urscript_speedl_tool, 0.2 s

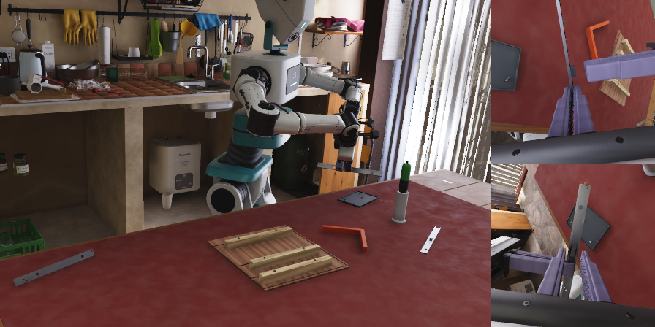R 395 533 1791, 22 71 67, -20 71 -68, 26. L 370 555 1830, -22 71 -67, -22 -71 -67, 4. Base. Camera 702, 2 29 96, 100 -5 0

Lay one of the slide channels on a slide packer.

speedl(in_tool([0.000, 0.000, 0.000, 0.00, 0.00, 0.00]), a=5) # right
rq_move(203) # right
speedl(in_tool([0.000, 0.000, 0.000, -0.02, 0.01, 0.00]), a=5) # left
rq_move(255) # left
set_base([0.000, 0.000, 0.00])
